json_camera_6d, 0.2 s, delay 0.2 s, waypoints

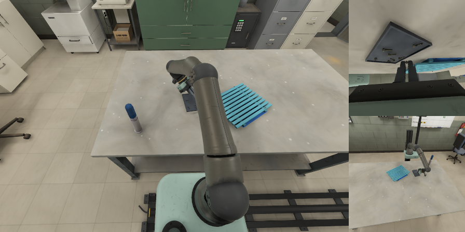R 130 -128 865, 63 72 30, 59 -69 41, 6. Base. Camera 674, 0 -57 -82
{"arm": {"position": [0.130, -0.128, 0.865], "rotation": [-0.504, 0.082, 0.860, 0.593, -0.691, 0.414], "gripper": 0.006}, "base": [0.000, 0.000, 0.000]}

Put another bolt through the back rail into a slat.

{"arm": {"position": [0.206, -0.134, 0.833], "rotation": [-0.284, -0.303, 0.910, 0.738, -0.675, 0.005], "gripper": 0.000}, "base": [0.000, 0.000, 0.000]}
